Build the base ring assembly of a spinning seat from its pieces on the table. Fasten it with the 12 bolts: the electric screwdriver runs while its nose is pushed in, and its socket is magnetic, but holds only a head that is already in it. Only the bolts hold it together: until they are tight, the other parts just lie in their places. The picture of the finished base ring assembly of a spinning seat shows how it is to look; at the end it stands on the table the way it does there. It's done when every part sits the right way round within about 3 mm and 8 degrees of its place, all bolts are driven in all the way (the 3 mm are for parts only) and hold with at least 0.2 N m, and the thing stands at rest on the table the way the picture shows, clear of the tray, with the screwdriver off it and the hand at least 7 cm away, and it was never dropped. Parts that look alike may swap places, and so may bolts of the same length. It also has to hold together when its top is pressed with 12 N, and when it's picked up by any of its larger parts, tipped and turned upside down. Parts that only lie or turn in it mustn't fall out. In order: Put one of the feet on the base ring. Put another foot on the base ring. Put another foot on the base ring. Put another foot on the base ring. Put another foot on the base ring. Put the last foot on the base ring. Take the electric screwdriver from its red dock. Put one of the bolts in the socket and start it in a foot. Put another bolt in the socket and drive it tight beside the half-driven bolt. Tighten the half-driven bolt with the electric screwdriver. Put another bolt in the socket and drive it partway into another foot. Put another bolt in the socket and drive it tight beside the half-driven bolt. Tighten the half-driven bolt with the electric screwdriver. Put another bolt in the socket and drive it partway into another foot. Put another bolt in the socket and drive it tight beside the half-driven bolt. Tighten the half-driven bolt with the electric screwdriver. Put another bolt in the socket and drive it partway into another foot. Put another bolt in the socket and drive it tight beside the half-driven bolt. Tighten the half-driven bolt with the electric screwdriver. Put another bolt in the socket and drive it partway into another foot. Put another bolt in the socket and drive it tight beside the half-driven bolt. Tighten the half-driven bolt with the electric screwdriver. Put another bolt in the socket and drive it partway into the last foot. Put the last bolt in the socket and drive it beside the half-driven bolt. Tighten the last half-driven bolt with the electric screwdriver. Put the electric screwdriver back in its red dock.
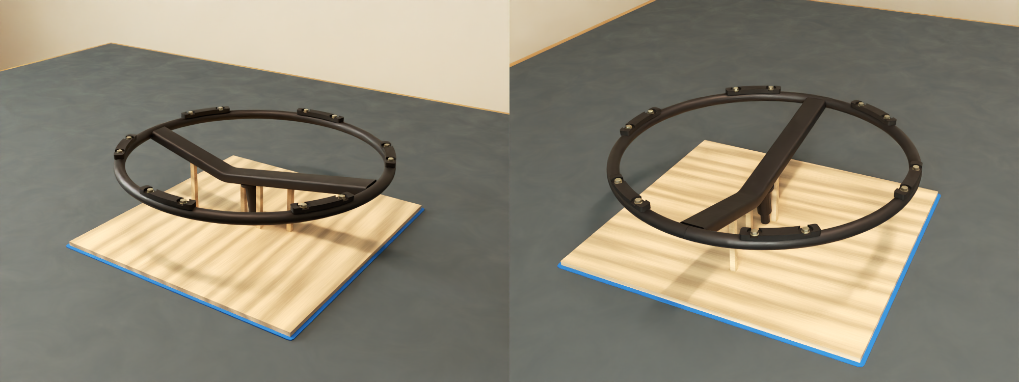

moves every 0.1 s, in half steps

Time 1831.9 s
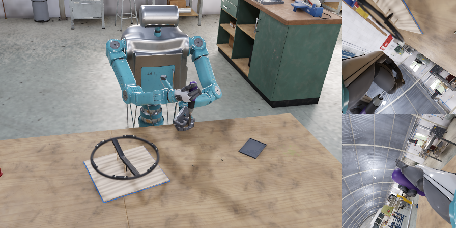C531 R545671594589461521521495402000t567595578i521531575m505528563e461722662 L533724589548493412587488548000t518458606i519448607m507455563e571735700

hold
hold
B504496500
B513488500
B524478500
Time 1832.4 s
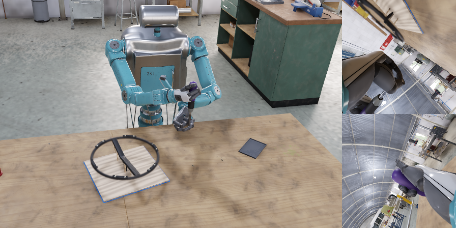C531 R544670592590461521521495402000t567595578i521531575m505528563e459722660 L532723587548493413587488548000t518458606i519448607m507455563e569735697

B533469500
B538463500
B540462499
B538465499
B532470500
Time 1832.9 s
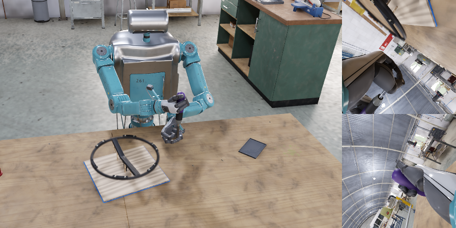C531 R529671566589460521520495402000t567595578i521531575m505528563e445722635 L517724561548493412587488548000t518458606i519448607m507455563e556735672

B523478500
B512488500
hold
hold
hold
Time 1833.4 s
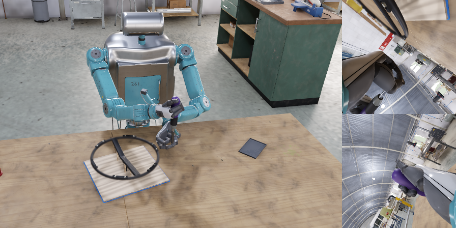C531 R525671559589461521521495402000t567595578i521531575m505528563e441722627 L513724554548493412587488548000t518458606i519448607m507455563e551735665

hold
hold
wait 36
Lt501496497i501504498
L499502502t501489493i502509494m500500502
L498506504t503482488i504516489
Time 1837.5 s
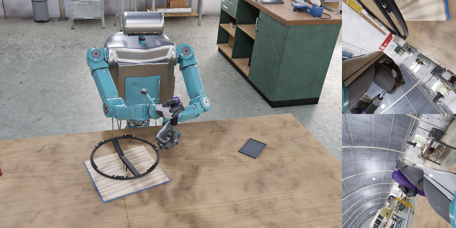C531 R525671559589460521520495402000t567595578i521531575m505528563e441722627 L513724554548493412587488548000t518458606i519448607m507455563e551735665

L493508512t503479485i504518486m500500501
L489510524m500500499
L483510532501500503500t504479484i505519485
L476508535505500507500
L475504530511500513500t503484488i504515489m500500501
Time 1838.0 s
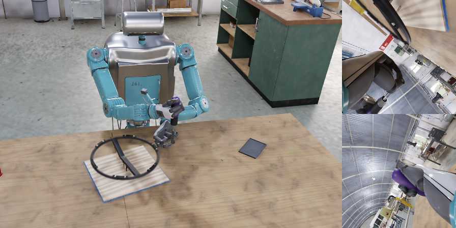C531 R525671559589460521520495402000t567595578i521531575m505528563e441722627 L509726560548495412587489548000t518457606i519448607m507455563e550738668

L475500521516500518500t501496495i501504496m500502504
L476496510519500524500t500507500i499493500m500502507
L478494504523498528500t500509501i499491501m499501508
L478496502525498529500
L480496503527496530500m500499504
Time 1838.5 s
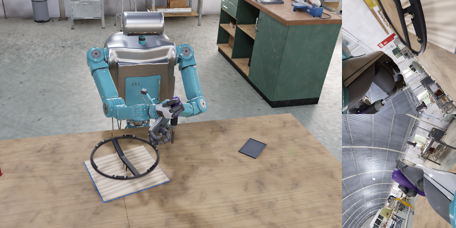C531 R525671559589460521520495402000t567595578i521531575m505528563e441722627 L503727563547522414588500548001t518465606i518440607m506457572e547737666

L484496505527494530500
L486496509526492528500
L490498510527490526500e491482479
L492500511527488526500e505470473
L495502513527486526500e507468474
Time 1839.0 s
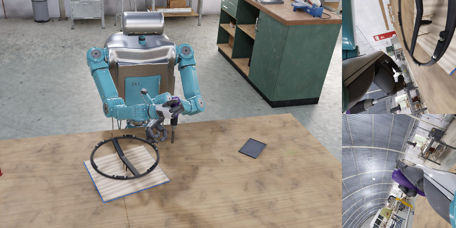C531 R525671559589460521520495402000t567595578i521531575m505528563e441722627 L499728565543553427582510556004t518466607i518439608m507457574e544733660

L498502512527484526500
L500502513528482524500e497478480
L503500515527480521500e502476480
L509502516525478521500
L508504518525476521500e500480487
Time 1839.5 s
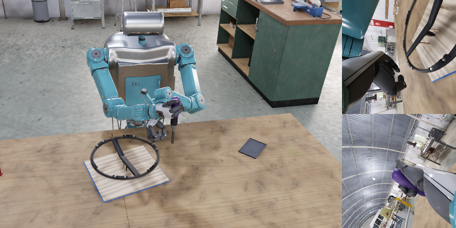C531 R525671559589460521520495402000t567595578i521531575m505528563e441722627 L500729570539577450569512572004t518466607i518439608m507457574e543727655

L511504517524474520500
L516504516523474517500
L516506516523472517500e494490490
L519504515521470516500e507478488
L524506515520468513500e518472487
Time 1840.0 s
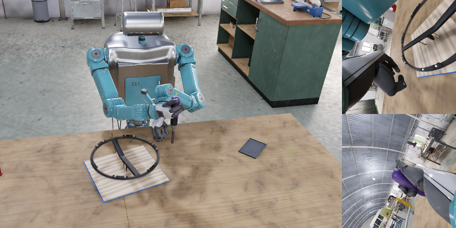C531 R525671559589460521520495402000t567595578i521531575m505528563e441722627 L503731576534591477547505588004t518466607i518439608m507457574e543723652

L524506518518468512500e525470488
L524508518518468512500e526470489
L528508515517466511500e525468491
L531508514516464509500e525470491
L533510515514464508500e526470494
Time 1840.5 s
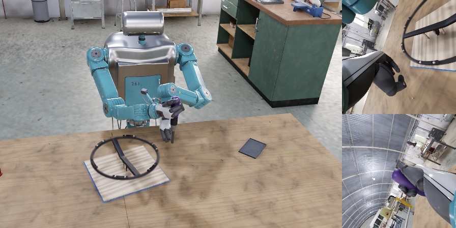C531 R525671559589460521520495402000t567595578i521531575m505528563e441722627 L510734581527596501517494598004t518466607i518439608m507457574e550715650

L534512514512464507500e527470496
L534512514512462507500e524470497
L535512515511462506500e524472497
L536512513510462503500e521480500
L537514511508462502500
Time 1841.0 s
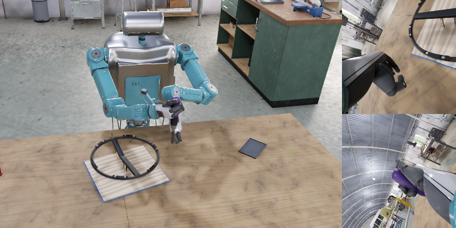C531 R525671559589460521520495402000t567595578i521531575m505528563e441722627 L519737585518596519483484597004t518466607i518439608m507457574e556708649

L535514512508462502500
L537514511505460503500
L538514509504460500500
L538516509503460499500
L536518508503462499500
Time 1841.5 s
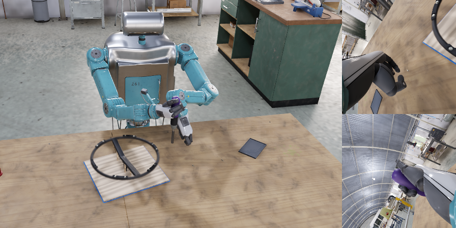C531 R525671559589460521520495402000t567595578i521531575m505528563e441722627 L529741588507596529450479584004t518466607i518439608m507457574e557710650

L539518508502462496500e512494502
L537518507502460496500e518480501
L537516507499460497500e520476502
L539516508497462496500e520478502
L540516510498462495500e520478502
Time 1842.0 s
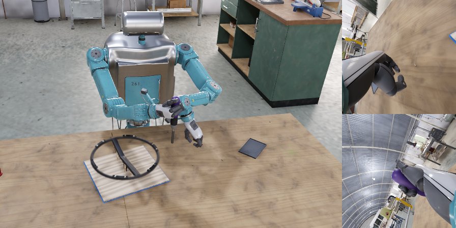C531 R525671559590461521520495402000t567595578i521531575m505528563e441722627 L539746591499595530423480560004t518466607i518439608m507457574e561706651

L540516510498460495500e518478501
L538516509497460494500e515478501
L536514508497462494500e513480500
L536514508497462494500e511480501
L536516508495462493500e509480500
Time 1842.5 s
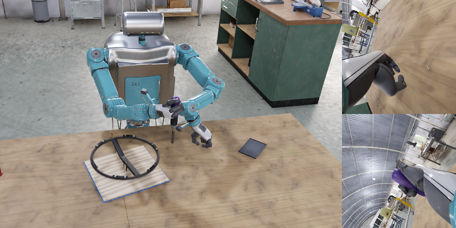C531 R525671559589460521520495402000t567595578i521531575m505528563e441722627 L549751593494596526405486529004t518466607i518439608m507457574e565701651

L537516507493462492500e507478499
L537516507495462493500e505480498
L535516507495462493500e502480496
L532514508493462492500e499482497
L532514508491462491500e497482496
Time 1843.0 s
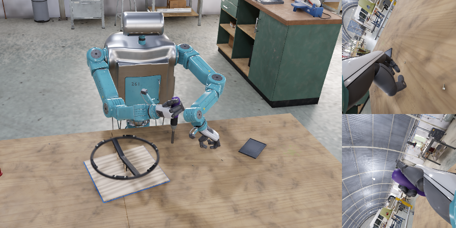C531 R525671559590461521520495402000t567595578i521531575m505528563e441722627 L559755595493598518400494495004t518466607i518439608m507457574e566695651

L533514506492462489500e497484494
L533514506492464489500
L533512506492464489500
L534512509492462489500
L531514510491462488500
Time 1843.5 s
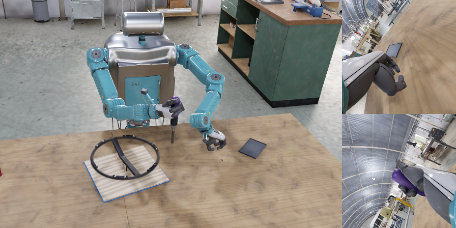C531 R525671559589460521520495402000t567595578i521531575m505528563e441722627 L568759596498600509408502461004t518466607i518439608m507457574e565695650

L529512509492466489500
L525512509493472492500e496504500
L518508505495480493500
L512506504496486495500
hold
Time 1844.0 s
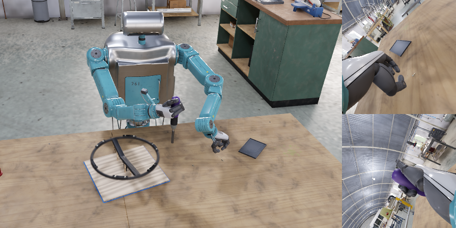C531 R525671559589461521520495402000t567595578i521531575m505528563e441722627 L574761598504600503420505440004t518466607i518439608m507457574e564697650

hold
L500500500
hold
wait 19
L501502498500498500500
L506510494
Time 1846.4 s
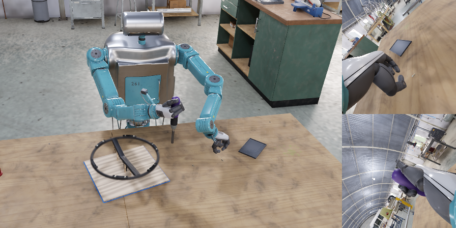C531 R525671559589460521520495402000t567595578i521531575m505528563e441722627 L574762598504600503421505439004t518466607i518439608m507457574e564697650

L508522489
L514534483
L515538481
L513536484499498497500
L507530490
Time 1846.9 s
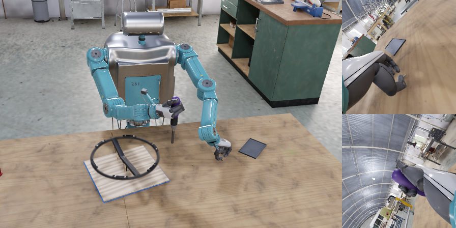C531 R525671559590460521520495402000t567595578i521531575m505528563e441722627 L577770594504600504421505439004t518466607i518439608m507457574e553702646

L502518496498500499500
L501510498
hold
hold
L500500500
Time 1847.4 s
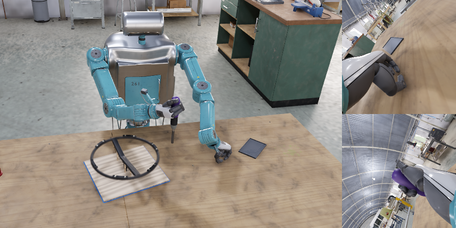C531 R525671559589460521520495402000t567595578i521531575m505528563e441722627 L578773593504600503421505439004t518466607i518439608m507457574e549704645

hold
hold
hold
Lt499501499
hold
hold
hold
hold
Lt501500501
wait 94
L500502500
hold
L499504502
Li500501500
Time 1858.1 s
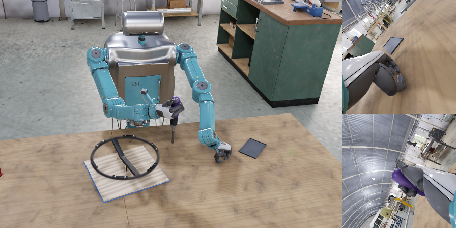C531 R525671559589460521520495402000t567595578i521531575m505528563e441722627 L578773593505600503421505439004t518467606i518439608m507457574e549704645

Lt500498499i500503499m500500499
Lt500496498i501504498m500500497
hold
L502502501t500497499i500502499m500500497
L502502501m500500497
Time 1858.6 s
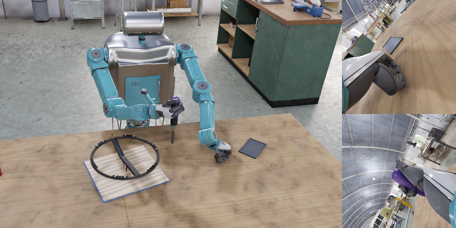C531 R525671559589460521520495402000t567595578i521531575m505528563e441722627 L578773593504600503421505438000t518463604i519443606m507456571e549704645

Lm500500497
Lt500499500i500502500m500500497
L500502500t500499500m500500497
Lt500498500m500500497
Lm500500497
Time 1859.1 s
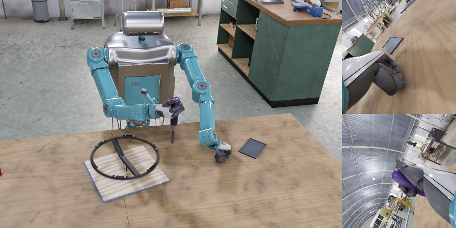C531 R525671559589460521520495402000t567595578i521531575m505528563e441722627 L578773593505600503421505438000t518461604i519445606m507456566e549705645

Li500501500
L498504499t500499500i500502500m500499498
Lt500499500
L498502499
Lt500499500
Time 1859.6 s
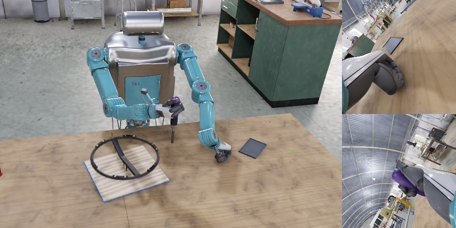C531 R525671559589460521520495402000t567595578i521531575m505528563e441722627 L578773593505600503421506438000t518460604i519446606m507455563e548705645

Li500502500
Lt500499500
hold
Lt500498500
hold
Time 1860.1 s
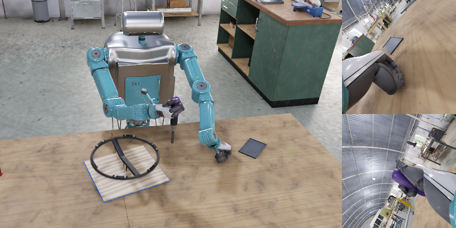C531 R525671559589460521520495402000t567595578i521531575m505528563e441722627 L578773593505600503421506438000t518460604i519446606m507455563e548705645

hold
Li500503499
Le497530510
hold
hold
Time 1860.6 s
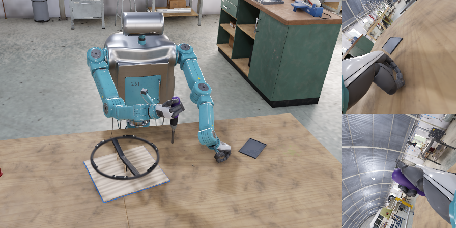C531 R525671559589460521520495402000t567595578i521531575m505528563e441722627 L577773593504600503421505439000t518459605i519446606m507455563e548707646

L503490504t500498499
L501476503
L502466501
L499464502
L499470502
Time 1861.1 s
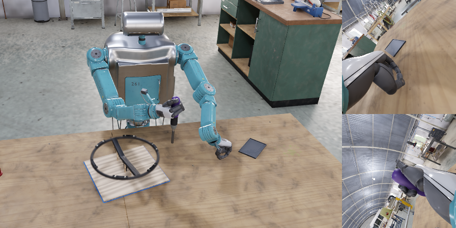C531 R525671559589460521520495402000t567595578i521531575m505528563e441722627 L578767593505600503421505438000t518460605i519446607m507455563e554708648

L499478502
L500488500
hold
hold
hold
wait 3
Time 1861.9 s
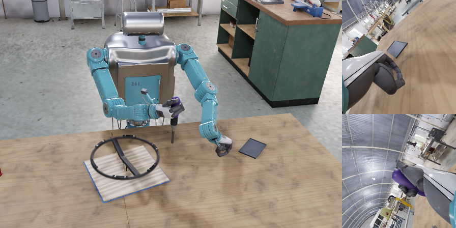C531 R525671559589460521520495402000t567595578i521531575m505528563e441722627 L578764593505600503421505438000t518460605i519446607m507455563e555707648

L501500498502504501500
L501500494504512500500
L502498488507520499500
L501498482511528497500t500497499
L502498476514538496500
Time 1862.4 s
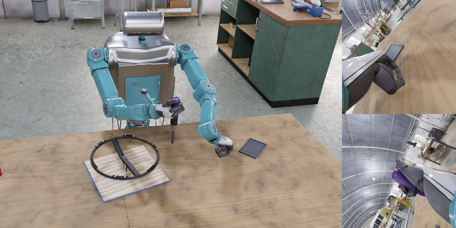C531 R525671559589460521520495402000t567595578i521531575m505528563e441722627 L578764591506600508414509450000t518459605i519446607m507455563e552706647

L502494467519550494500
L501490460524562490500e466504491
L498482453527574483500
L495476450528582477500e509524512
L493468451524582472500
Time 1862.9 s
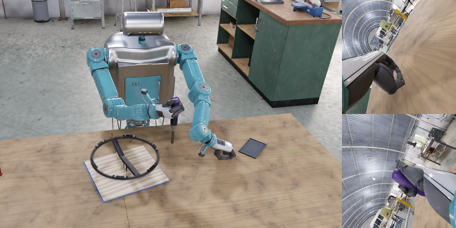C531 R525671559589460521520495402000t567595578i521531575m505528563e441722627 L579760581527594521404525511000t518459605i519446607m507455563e547707645

L491464459521574470500e539530525
L490460465516566470500e539532528
L489454467511562472500e541530529
L488450471507558470500e543526530
L486448476505552471500e538524530
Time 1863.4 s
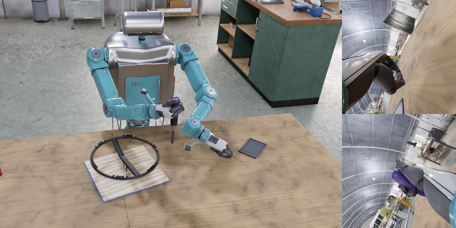C531 R525671559589461521520495402000t567595578i521531575m505528563e441722627 L577748570561579507438542567000t518459605i519446607m507455563e558714653

L484446480501546473500e534522530
L484446484499540477500e529520527
L485450490498532478500e522516523
L488458493498524483500e516512518
L491470495497516489500
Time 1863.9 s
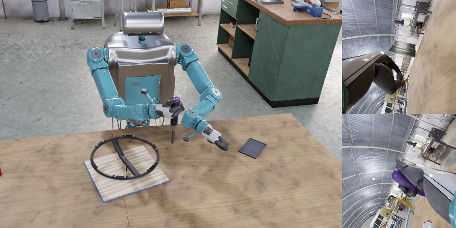C531 R525671559589461521520495402000t567595578i521531575m505528563e441722627 L573734565574565484474551582000t518459605i519446607m507455563e564719659

L496484498498508495500
hold
L500498500
hold
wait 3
L497502501501502498500e496508503
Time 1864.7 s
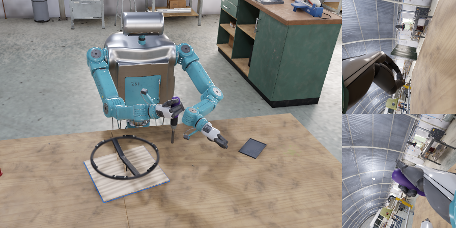C531 R525671559589460521520495402000t567595578i521531575m505528563e441722627 L573732565575563481478552582000t518459605i519446607m507455563e565719660

L485510503507510492500
L466522509514520483500e498526517
L448530515522530471500e496538525
L430538524526542460500e495548534
L415538531529548450500e497552544
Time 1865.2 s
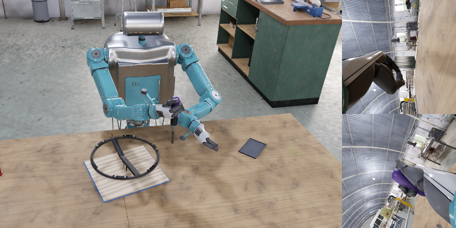C531 R525671559589460521520495402000t567595578i521531575m505528563e441722627 L563737568582550472507540591000t518459605i519446607m507455563e564727665

L405536542528552445500e493556551
L400528550522554442500e492556557
L401518558516552441500e492552561
L409506560511546442500e491544559
L419498556505538448500e492536553
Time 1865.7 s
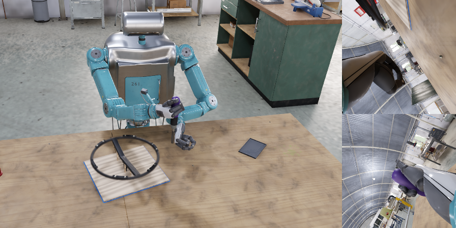C531 R525671559589461521520495402000t567595578i521531575m505528563e441722627 L537742580579515440560504580000t518459605i519446607m507455563e562740680

L437492550500530459500e494528545
L455490537498520470500e495520534
L474492522498512483500
hold
hold
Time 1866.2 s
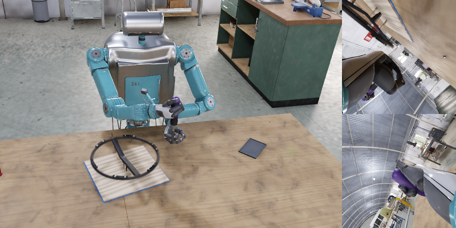C531 R525671559589460521520495402000t567595578i521531575m505528563e441722627 L525740587569497428572488569000t518459605i519446607m507455563e561745687

L500502500
hold
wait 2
R501498503
R504494509496500498500e497502501
R512488520493500496500e497504501
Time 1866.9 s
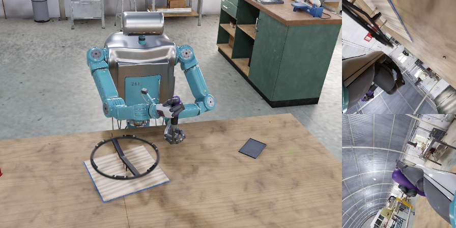C531 R526670560589460521520493402000t567595578i521531575m505528563e441722627 L525740587569497428572489569000t518459605i519446607m507455563e561745687

R523482542490500493500e501510507
R535478565488502489500e507516517
R548486580489502487500e509520521
R554498586492502489500e507522520
R551512573499500497500e490510501
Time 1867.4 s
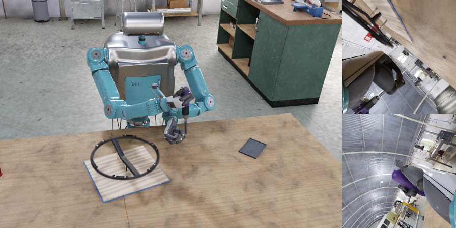C531 R536667579585453523518484403000t567595578i521531575m505528563e442727632 L526740587569497428572489569000t518459605i519446607m507455563e561745687

R546518561504500502500e463484468
R538522555504498505500e452460449
R539540550508498511500e463462459
R538548557507498513500e480474478
R530552550507498513500
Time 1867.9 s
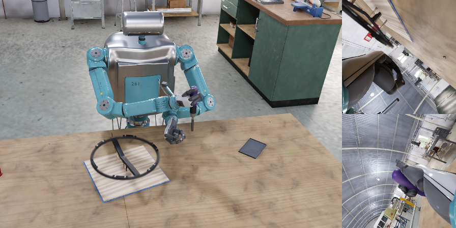C531 R547677594588457522520491402000t567595578i521531575m505528563e435721624 L526740587569497428572489569000t518459605i519446607m507455563e561745687

R517544536505498512500
R505532521
R497516510501498503500
R495506504
R497500501 Li501503499
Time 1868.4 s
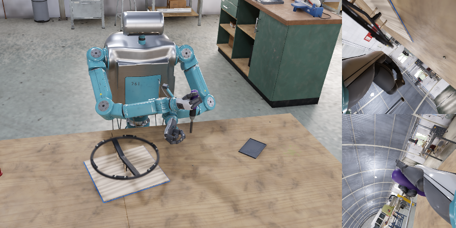C531 R547683598589460521521494402000t567595578i521531575m505528563e433723624 L526740587569497428572489569000t518459605i519446607m507455563e561745687

R498500499499500502500
hold
R500498500 Lt501497498i500503499
Lt501496498
hold
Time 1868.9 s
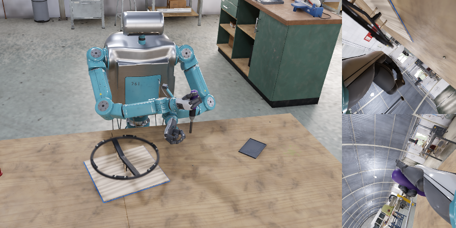C531 R547683598589460521521494402000t567595578i521531575m505528563e432723624 L526740587569497428572489569000t518459606i519447607m507455563e561745687

hold
hold
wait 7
R496498498
R480500491
R464504483
